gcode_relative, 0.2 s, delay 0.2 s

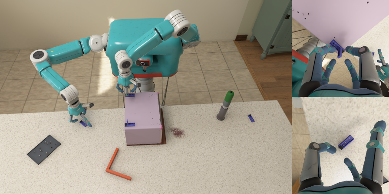R 397 -380 40, -1 0 -100, 76 -65 -1, 30, tips 0 -22 111, 92 0 112, 0 22 111, -96 0 109. L 347 -100 206, -2 1 -100, 100 0 -2, 38, tips 0 26 123, 25 0 123, 0 -25 123, -25 0 123. Base. Camera 1151 -21 1088, -65 2 -76, 3 100 -1

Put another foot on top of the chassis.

T1 G91 G1 X0.0 Y0.0 Z0.0 A0.0 B0.0 C0.0 S30.3
T2 G91 G1 X0.1 Y0.7 Z2.9 A0.0 B0.0 C0.0 S39.7
